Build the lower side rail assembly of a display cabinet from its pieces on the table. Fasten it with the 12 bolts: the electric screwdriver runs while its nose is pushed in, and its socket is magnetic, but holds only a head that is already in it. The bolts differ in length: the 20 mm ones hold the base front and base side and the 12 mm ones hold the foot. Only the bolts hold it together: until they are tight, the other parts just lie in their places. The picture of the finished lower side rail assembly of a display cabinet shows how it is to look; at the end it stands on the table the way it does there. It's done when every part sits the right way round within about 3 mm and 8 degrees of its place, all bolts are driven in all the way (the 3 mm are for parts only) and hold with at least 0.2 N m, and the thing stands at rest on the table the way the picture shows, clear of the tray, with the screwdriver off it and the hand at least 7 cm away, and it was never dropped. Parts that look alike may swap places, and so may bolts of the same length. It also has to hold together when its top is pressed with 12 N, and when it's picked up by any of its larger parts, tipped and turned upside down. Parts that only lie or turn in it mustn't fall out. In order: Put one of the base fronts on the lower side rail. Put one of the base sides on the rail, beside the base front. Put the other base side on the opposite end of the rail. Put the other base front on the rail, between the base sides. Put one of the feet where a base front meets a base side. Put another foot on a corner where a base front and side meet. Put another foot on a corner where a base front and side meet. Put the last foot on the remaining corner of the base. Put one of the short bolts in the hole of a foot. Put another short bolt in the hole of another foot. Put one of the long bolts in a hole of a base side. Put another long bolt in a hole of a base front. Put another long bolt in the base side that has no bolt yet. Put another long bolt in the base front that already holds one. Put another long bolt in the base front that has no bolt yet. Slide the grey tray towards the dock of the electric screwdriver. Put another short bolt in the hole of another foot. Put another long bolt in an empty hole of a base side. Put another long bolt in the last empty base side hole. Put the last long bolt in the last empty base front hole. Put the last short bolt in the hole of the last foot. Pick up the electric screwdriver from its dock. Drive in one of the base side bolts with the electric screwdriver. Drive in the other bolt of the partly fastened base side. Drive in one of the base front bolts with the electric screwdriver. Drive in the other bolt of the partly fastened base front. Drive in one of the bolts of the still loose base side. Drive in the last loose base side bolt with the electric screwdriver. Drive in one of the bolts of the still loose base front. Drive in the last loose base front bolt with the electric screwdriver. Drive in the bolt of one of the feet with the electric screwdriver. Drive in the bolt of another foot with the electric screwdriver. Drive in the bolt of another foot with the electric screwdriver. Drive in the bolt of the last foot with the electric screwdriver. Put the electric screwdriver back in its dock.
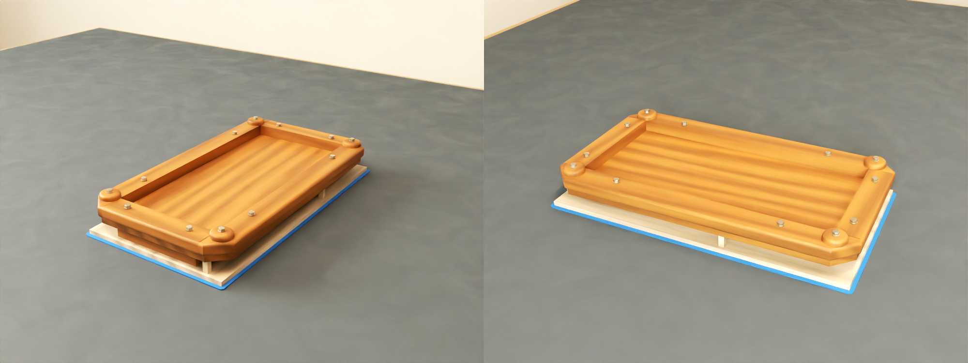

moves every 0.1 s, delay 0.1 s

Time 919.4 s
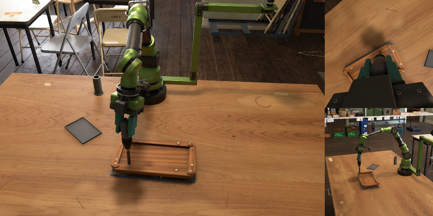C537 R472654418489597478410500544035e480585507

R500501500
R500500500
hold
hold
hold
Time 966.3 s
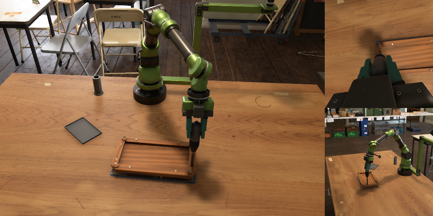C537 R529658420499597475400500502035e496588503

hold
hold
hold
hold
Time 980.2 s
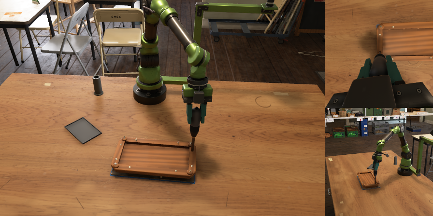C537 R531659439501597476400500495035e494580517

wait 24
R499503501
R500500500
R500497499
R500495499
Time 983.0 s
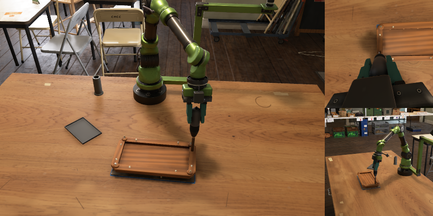C537 R531658439502597476400500495035e493580517

R500492499
R499486500
R496484503
R488485508
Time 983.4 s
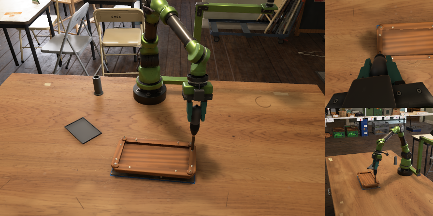C537 R531654439501597477400500495035e493579519

R481488514
R477491516
R478494515
R484496511
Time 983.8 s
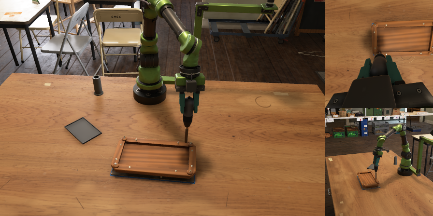C537 R522650444502597476400501495035e490576528

R490498506500500501500
R495500503
R499501501
hold
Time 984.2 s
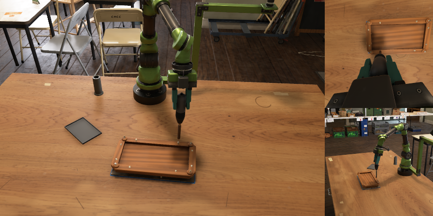C537 R518649447501597476400500495035e490576531

R500500500
hold
hold
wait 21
R500502502
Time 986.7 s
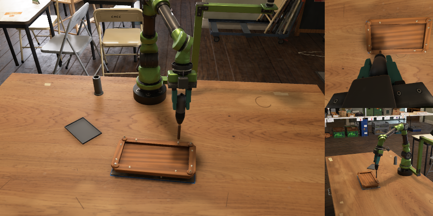C537 R519650447501597476400500495035e490576531

R500505505
R500507505
R500507502
R500507500
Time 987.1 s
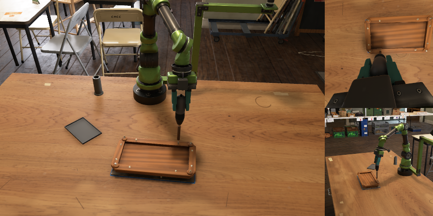C537 R518653448501597476400500495035e490576531

R500506500
R500503500
R500501500
hold
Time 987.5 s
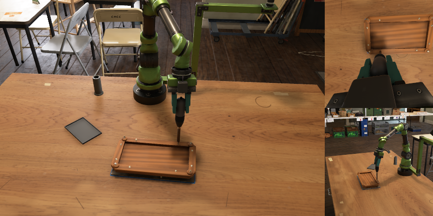C537 R518655448501597476400500495035e490576531

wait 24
R500500500
R501501501
R500501501
R500501500
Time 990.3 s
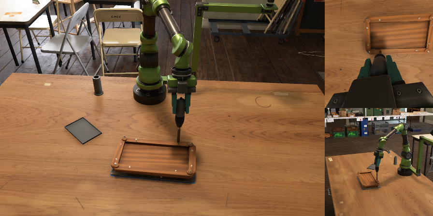C537 R519656448501597476400500495035e490576531

hold
R500500499
hold
R500500500
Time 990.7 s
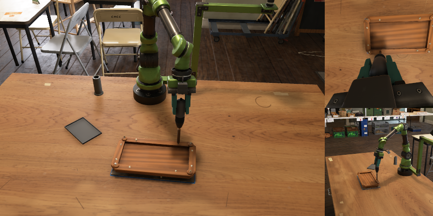C537 R519656448501597476400500495035e490576530

hold
R500501501
R500502501
R500504501
R500505501
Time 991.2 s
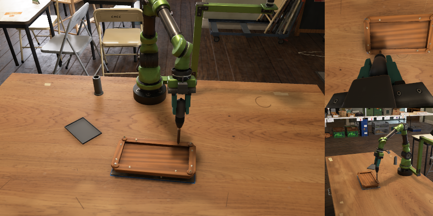C537 R519656448501597476400500495035e490576530

R499505501
hold
R500503501
hold
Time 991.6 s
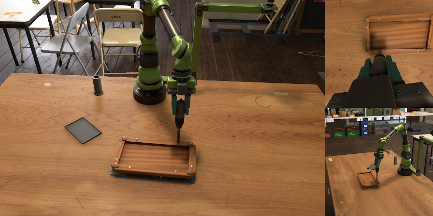C537 R519657448501597476400500495035e490576530

hold
R500504501
hold
hold
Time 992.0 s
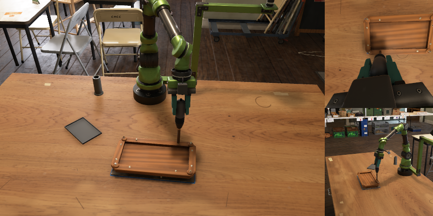C537 R519657448501597475400500495035e490576531

hold
R500504501
hold
R500504501
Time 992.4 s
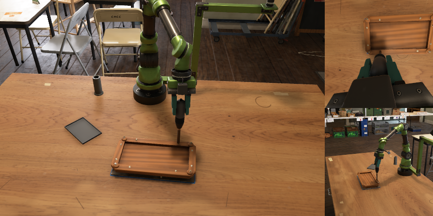C537 R519657448501597475400500495035e490576530

hold
R500504501
hold
R500504501
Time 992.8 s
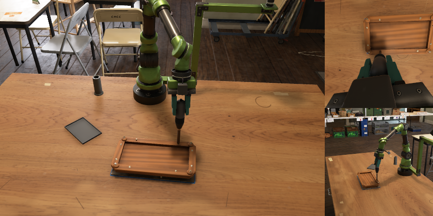C537 R519657448501597475400500495035e490576530

hold
hold
R500504501
hold
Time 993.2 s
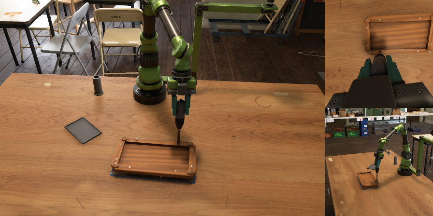C537 R519657448501597475400500495035e490576530

hold
R500504501
hold
hold
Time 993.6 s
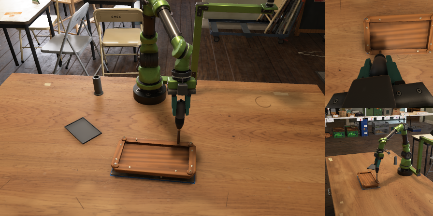C537 R519658448501597475400500495035e490576530

hold
R500504501
hold
hold
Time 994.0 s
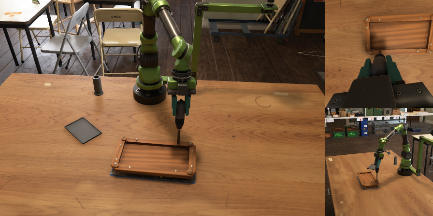C537 R519658448501597475400500495035e490576530

hold
R500504501
hold
hold
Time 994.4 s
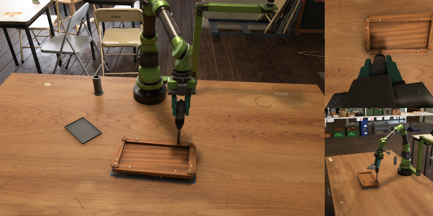C537 R519658448501597475400500495035e490576530

R500504501
hold
hold
R500504501
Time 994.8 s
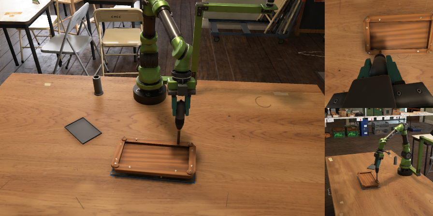C537 R519658448501597475400500495035e490576530

hold
hold
hold
R500504502
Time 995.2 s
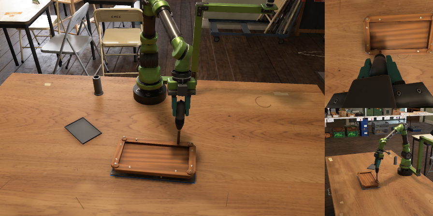C537 R519658448501597475400500495035e490576530

hold
hold
R500504501
hold
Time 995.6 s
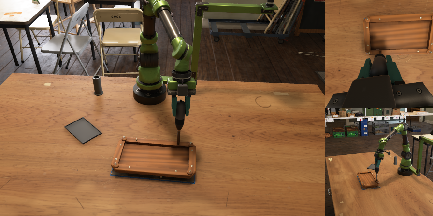C537 R519658448501597475400500495035e490576530

hold
hold
R499504501
hold
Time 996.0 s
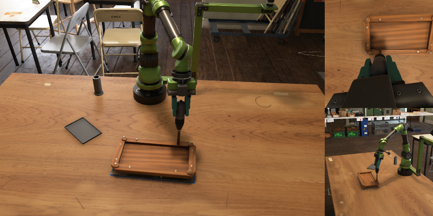C537 R519658448501597475400499494035e490576530

hold
hold
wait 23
R500501501
R500498500
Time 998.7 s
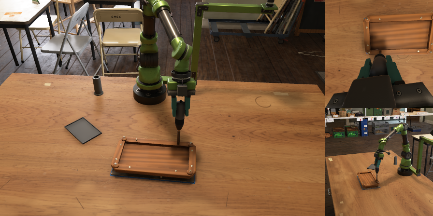C537 R518658448501597475400500495035e490576530

R500496499
R500493499
R498487500
R495483501
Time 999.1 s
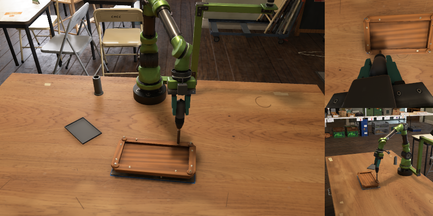C537 R518656448501597476400500495035e490576530

R485485502
R471490503
R460493504
R453495505
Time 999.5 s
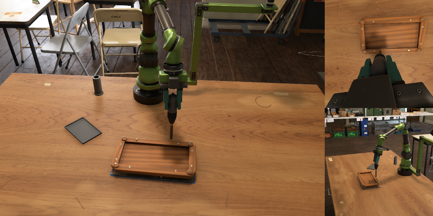C537 R506651449501597476400500495035e488575536

R451496505
R452496505
R457497504
R464497504
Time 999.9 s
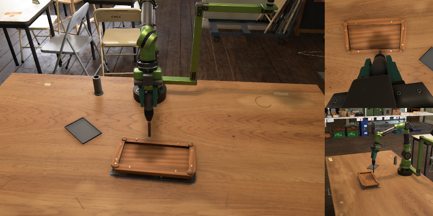C537 R485649451501597476400500495035e487575540

R473497503
R483498502
R491500501
R496502500
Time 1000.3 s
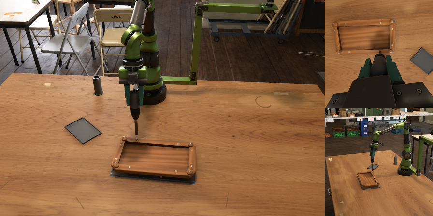C537 R477649451501597476400500495035e486575540

R499502500
hold
hold
hold
hold
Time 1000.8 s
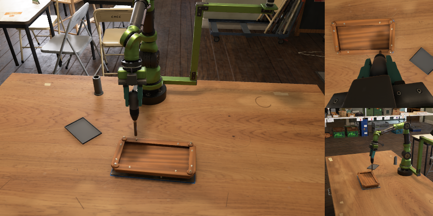C537 R477650451501597476400500495035e486575540

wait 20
R500501501
R501505503
R501507503
R501507501
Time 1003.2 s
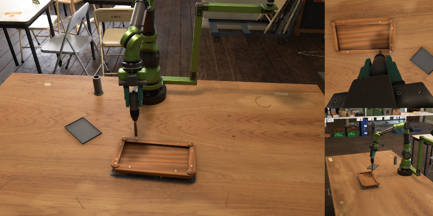C537 R477652452501597476400500495035e486575540

R501507501
R500506501
R500503500
R500502500
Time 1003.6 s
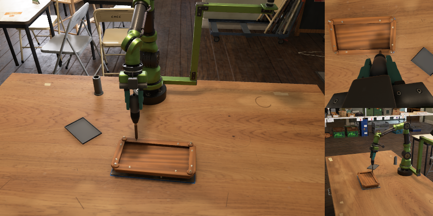C537 R477655452501597476400500495035e486575539

hold
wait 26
R500500500
R500501500
R500501500
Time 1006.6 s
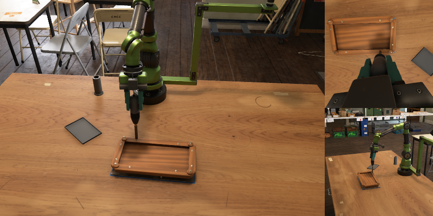C537 R477655452501597476400500495035e486575539

R500501500
hold
hold
R499501501
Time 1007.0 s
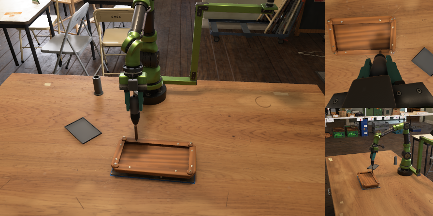C537 R477656452501597476400500495035e486575539

hold
R499502501
R499503501
R500504502
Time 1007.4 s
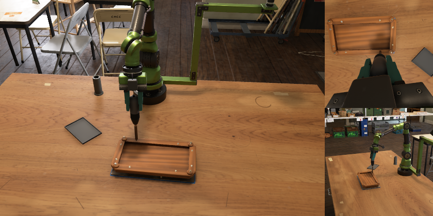C537 R477656453501597476400500495035e486575539

R500504502
R500505502
R500506501
hold
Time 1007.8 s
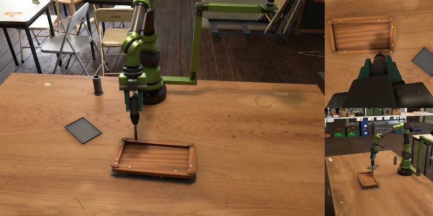C537 R477657453501597476400500495035e486575539

R500504501
hold
hold
hold
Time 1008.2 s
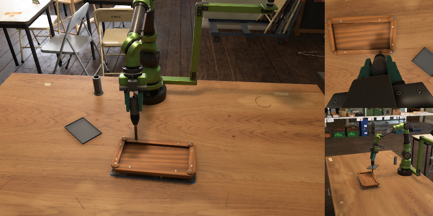C537 R477657453501597476400500495035e486575539

R500504501
hold
R500504501
hold
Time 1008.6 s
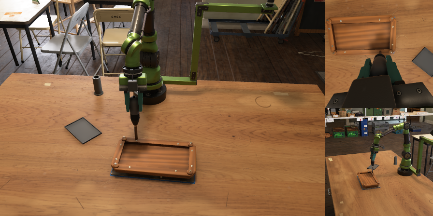C537 R477657453501597475400500495035e486575539

hold
R500504501
R500504501501501500500
hold
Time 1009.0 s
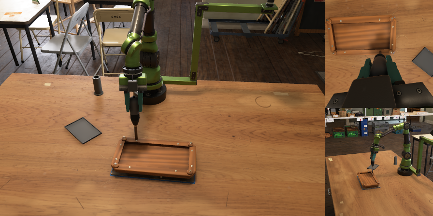C537 R477657453501597475400500496035e486575539

R500504501
hold
hold
hold
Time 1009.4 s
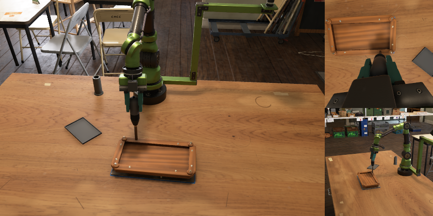C537 R477657453501597475400500496035e486575539

R500504501
hold
hold
R500504501
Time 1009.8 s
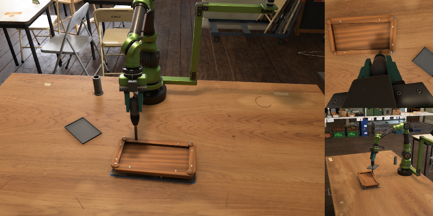C537 R477658453501597475400500496035e486575539

hold
hold
hold
R500504501
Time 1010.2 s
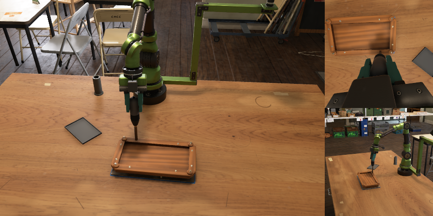C537 R477658453501597475400500496035e486575539

hold
R500504501
hold
hold
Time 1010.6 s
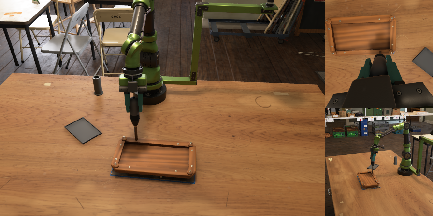C537 R477658453501597475400500496035e486575539

R500504501
hold
hold
hold
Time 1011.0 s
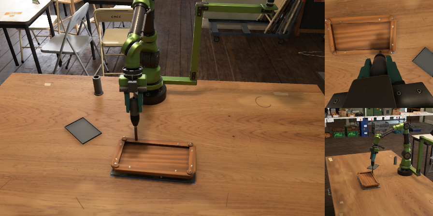C537 R477658453501597475400500496035e486575539

hold
R500504501
hold
hold
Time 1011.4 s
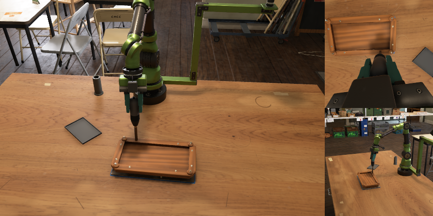C537 R477658453501597475400500496035e486575539

hold
R500504501
hold
hold
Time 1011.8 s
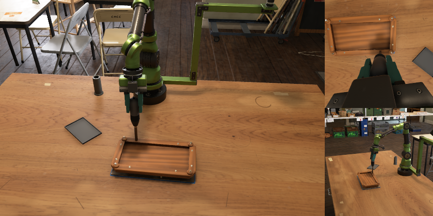C537 R477658453501597475400500496035e486575539

R500504501
hold
hold
R500504501
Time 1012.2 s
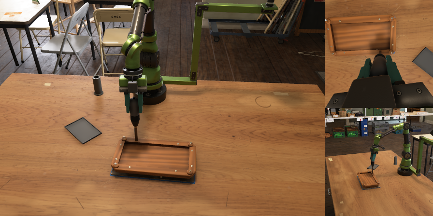C537 R477659453501597475400500495035e486575539

R500504501
hold
hold
hold
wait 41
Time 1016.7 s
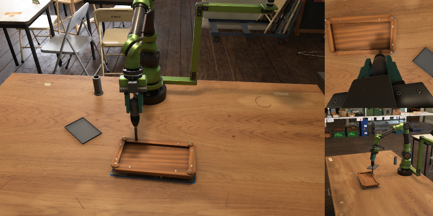C537 R477659453501597475400500496035e486575539

hold
hold
hold
hold
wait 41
